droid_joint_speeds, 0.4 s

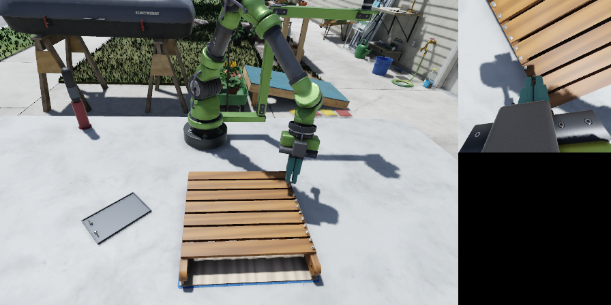R joints -40 21 3 112 -35 47 62, 342 238 95, 26 -8 -96, -28 -96 0, 6. Camera 838 10 551, -80 8 -60, 7 100 5

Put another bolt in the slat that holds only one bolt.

[-0.06, 0.08, -0.02, 0.01, -0.05, -0.10, 0.13, 1.00]
